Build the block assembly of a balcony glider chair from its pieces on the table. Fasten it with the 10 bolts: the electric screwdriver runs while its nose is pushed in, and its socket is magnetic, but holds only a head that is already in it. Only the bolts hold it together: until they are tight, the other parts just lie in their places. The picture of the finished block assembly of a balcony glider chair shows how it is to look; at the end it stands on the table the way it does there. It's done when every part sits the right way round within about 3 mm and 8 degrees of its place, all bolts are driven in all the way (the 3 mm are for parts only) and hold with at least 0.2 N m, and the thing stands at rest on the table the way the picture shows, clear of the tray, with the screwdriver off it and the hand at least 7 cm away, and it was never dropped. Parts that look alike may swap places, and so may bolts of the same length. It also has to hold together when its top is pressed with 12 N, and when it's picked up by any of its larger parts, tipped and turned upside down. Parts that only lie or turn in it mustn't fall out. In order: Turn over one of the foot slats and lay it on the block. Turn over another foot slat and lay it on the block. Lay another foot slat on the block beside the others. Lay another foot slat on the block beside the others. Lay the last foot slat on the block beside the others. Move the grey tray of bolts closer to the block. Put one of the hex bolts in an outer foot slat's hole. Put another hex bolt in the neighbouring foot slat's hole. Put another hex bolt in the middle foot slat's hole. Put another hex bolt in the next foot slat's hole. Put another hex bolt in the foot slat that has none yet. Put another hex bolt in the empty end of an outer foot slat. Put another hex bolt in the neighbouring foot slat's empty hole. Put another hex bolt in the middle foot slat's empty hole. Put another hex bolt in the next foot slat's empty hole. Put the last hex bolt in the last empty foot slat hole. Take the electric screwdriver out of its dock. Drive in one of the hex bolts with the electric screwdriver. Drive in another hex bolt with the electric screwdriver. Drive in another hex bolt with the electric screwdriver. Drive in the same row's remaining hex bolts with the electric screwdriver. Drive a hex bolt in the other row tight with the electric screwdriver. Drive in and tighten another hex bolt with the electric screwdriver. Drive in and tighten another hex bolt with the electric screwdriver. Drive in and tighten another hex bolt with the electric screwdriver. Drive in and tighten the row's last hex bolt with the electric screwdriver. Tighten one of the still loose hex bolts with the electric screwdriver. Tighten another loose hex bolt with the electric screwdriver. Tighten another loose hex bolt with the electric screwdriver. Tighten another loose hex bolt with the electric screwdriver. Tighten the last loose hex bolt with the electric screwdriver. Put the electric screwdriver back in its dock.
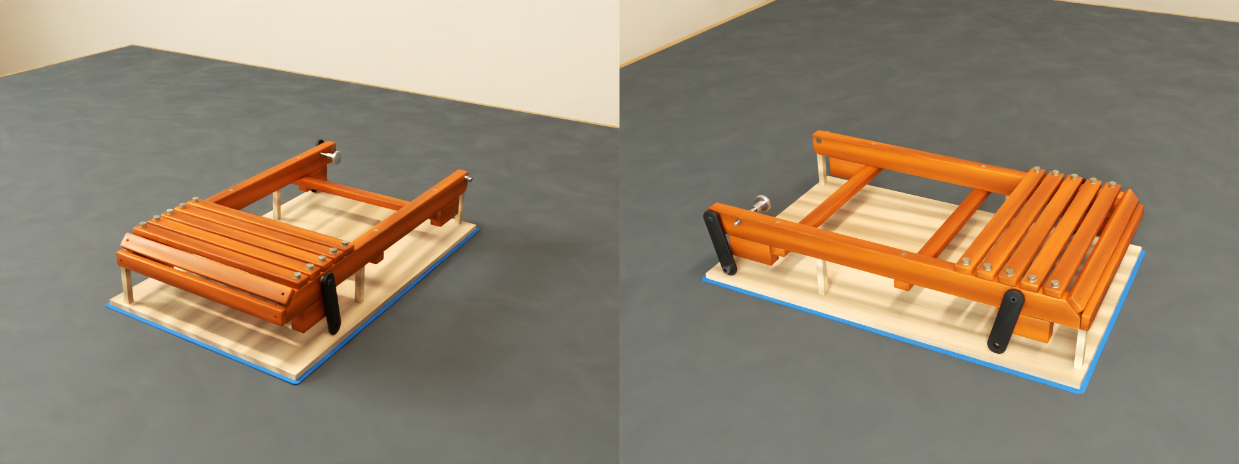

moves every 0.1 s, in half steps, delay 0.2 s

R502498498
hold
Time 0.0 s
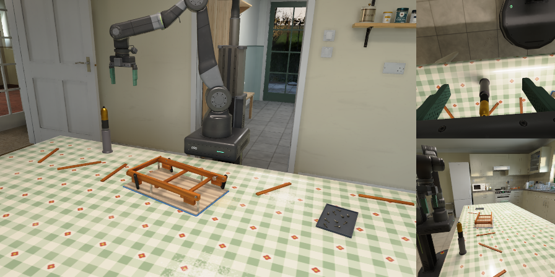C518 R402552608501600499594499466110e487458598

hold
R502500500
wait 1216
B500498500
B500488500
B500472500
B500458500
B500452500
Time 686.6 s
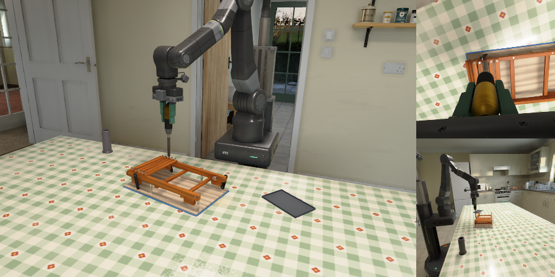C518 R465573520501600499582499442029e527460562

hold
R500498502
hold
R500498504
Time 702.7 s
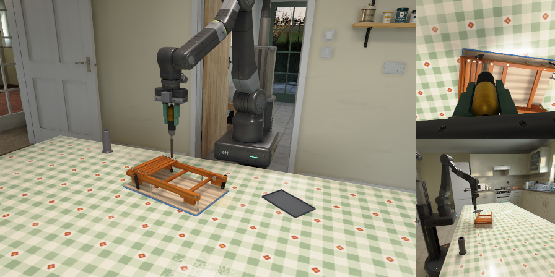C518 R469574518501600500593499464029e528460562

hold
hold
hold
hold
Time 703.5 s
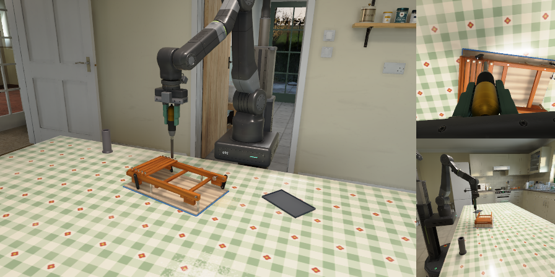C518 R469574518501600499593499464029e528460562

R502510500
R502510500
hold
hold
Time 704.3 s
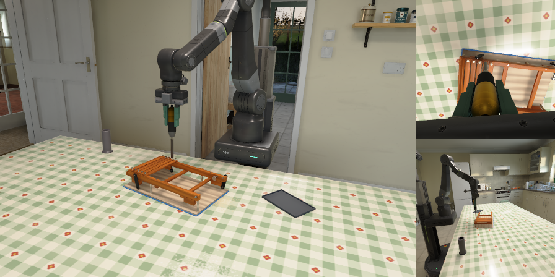C518 R469575518500600500593499464029e528460561

hold
hold
hold
hold
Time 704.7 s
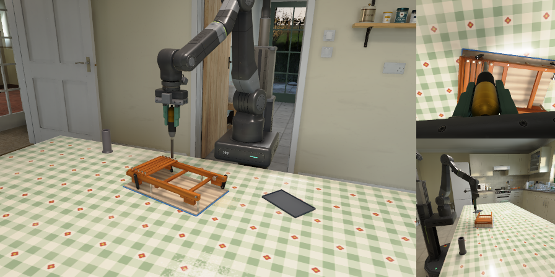C518 R469575518500600499593499464029e528460561

hold
hold
hold
hold
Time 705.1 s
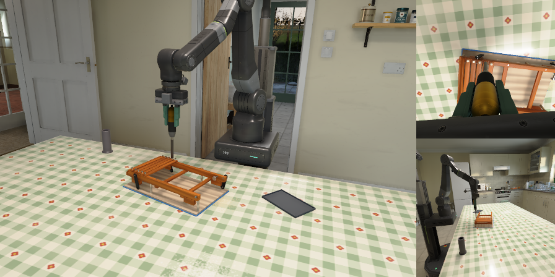C518 R469575518500600500593499464029e528460561

hold
hold
hold
hold
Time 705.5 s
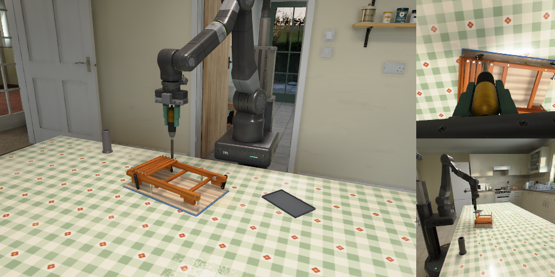C518 R469575518500600500593499464029e528460561

hold
R502502500
R502494500
R502488500
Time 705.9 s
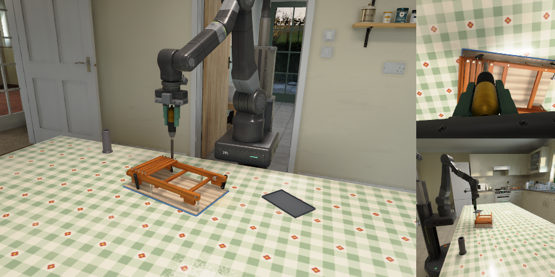C518 R469575518500600500593499464029e528460561

R502480498
R505476494
R507486491
R507494489
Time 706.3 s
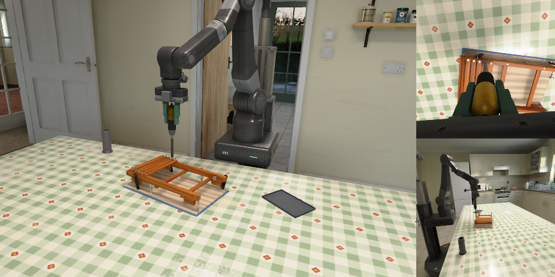C518 R469572517501600500593499464029e529459563

hold
hold
hold
hold
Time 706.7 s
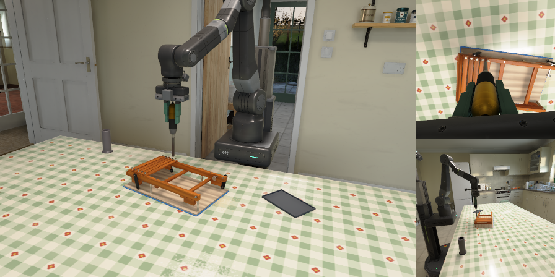C518 R470572515501600500593499464029e530459562

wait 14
R506498501
R510500501
R512500501
R510502501
R508502501
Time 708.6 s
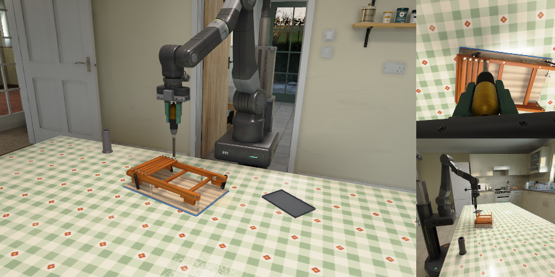C518 R471572515501600500593499464029e530459563

R504504500
hold
R502498502
hold
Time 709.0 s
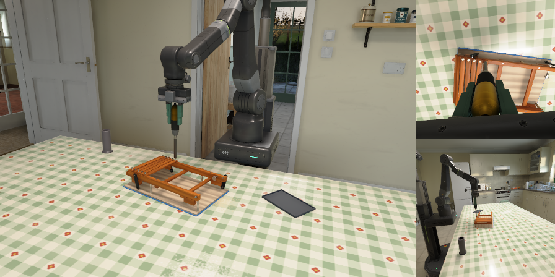C518 R472573515501600500593499464029e530459562

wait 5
R502500500
R502504500
R504506500
R502502500
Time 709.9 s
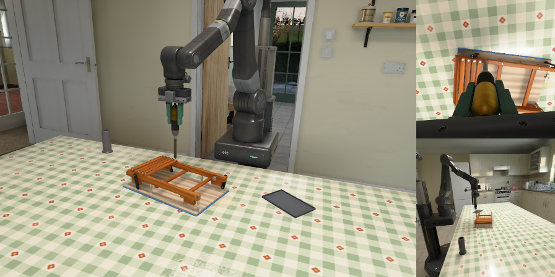C518 R472573515501600500593499464029e530459562

hold
hold
hold
hold
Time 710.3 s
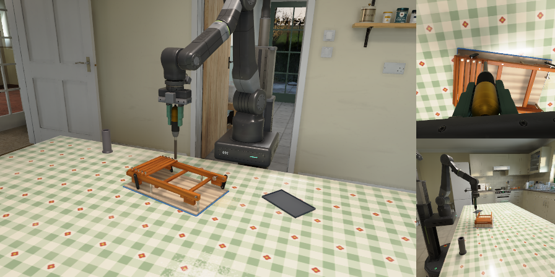C518 R472574515501600500593499464029e530460562

hold
R502500502
hold
hold
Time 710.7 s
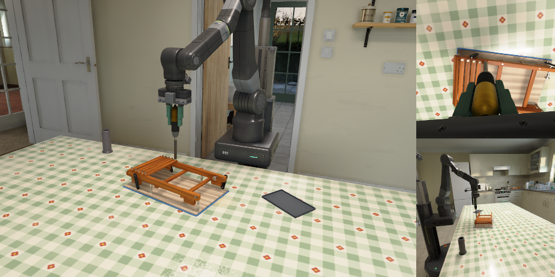C518 R472574515501600500593499464029e530460562

hold
hold
hold
hold
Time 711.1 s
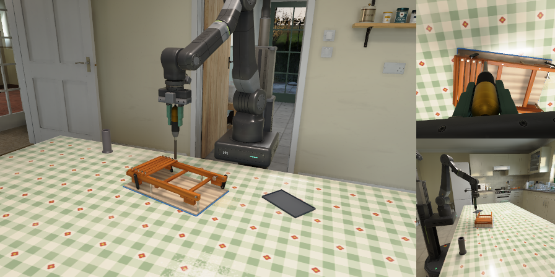C518 R472574515501600499593499464029e530459562

hold
hold
R502504502
R502506502
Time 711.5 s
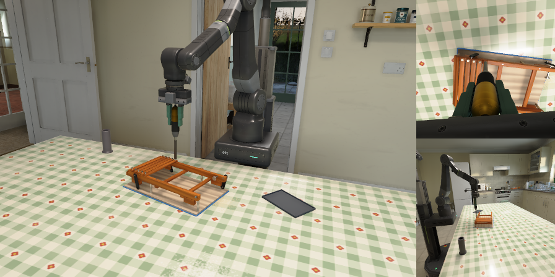C518 R472574515501600499593499464029e530459562

R502508500
R502510500
hold
hold
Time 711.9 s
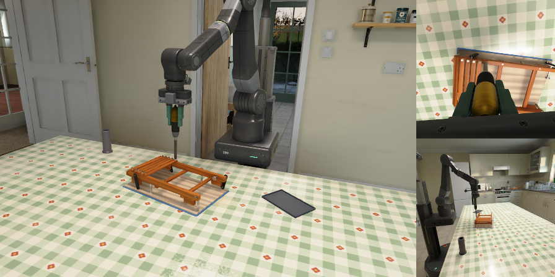C518 R472575515500600499593499464029e530460561

hold
hold
hold
hold
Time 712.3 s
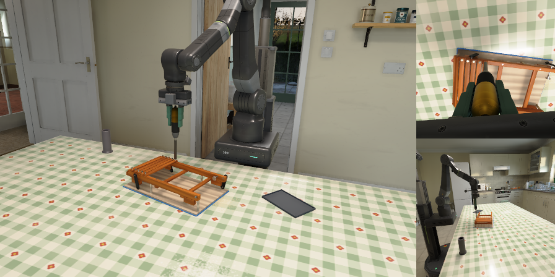C518 R472575515500600499593500464029e530460561

hold
hold
hold
hold
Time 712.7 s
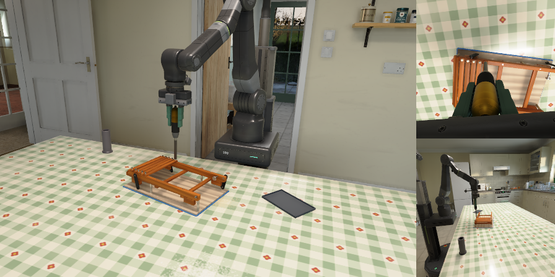C518 R472575515500600499593499464029e530460561

hold
hold
hold
hold
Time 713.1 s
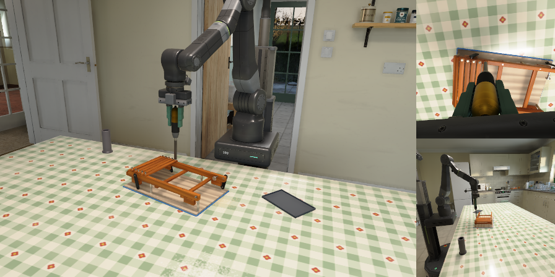C518 R472575515500600499593499464029e530460561

hold
hold
hold
hold
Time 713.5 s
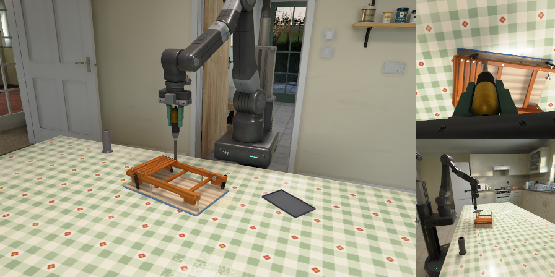C518 R472575515500600499593499464029e530460561

hold
hold
hold
hold
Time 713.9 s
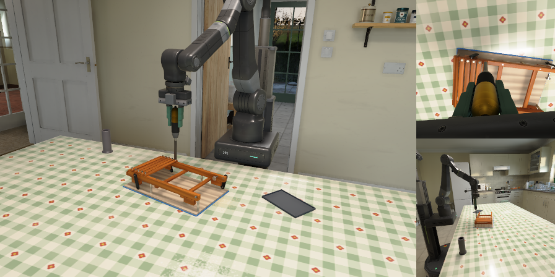C518 R472575515500600499593499464029e530460561

hold
hold
hold
hold
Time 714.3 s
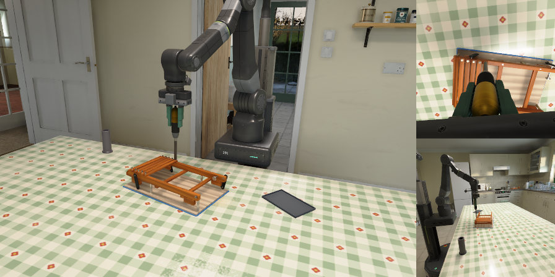C518 R472575515500600499593499464029e530460561

hold
hold
hold
hold
hold
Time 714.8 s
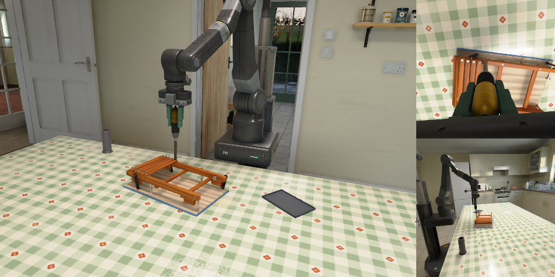C518 R472575515500600499593499464029e530460561

hold
hold
hold
hold
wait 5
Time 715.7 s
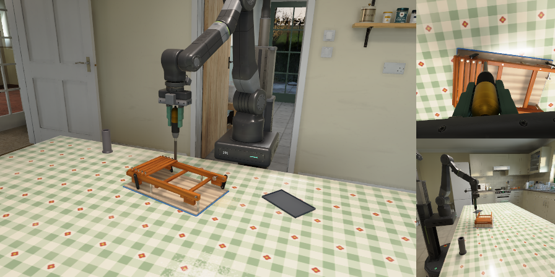C518 R472575515500600499593499464029e530460561

hold
hold
hold
hold
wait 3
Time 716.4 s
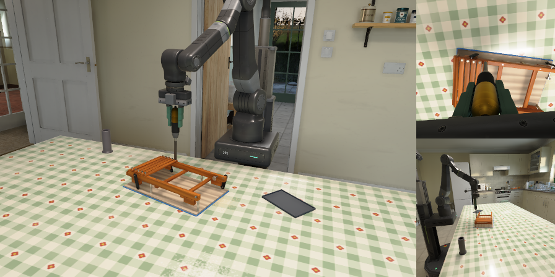C518 R472575515500600499593499464029e530460561

hold
hold
hold
hold
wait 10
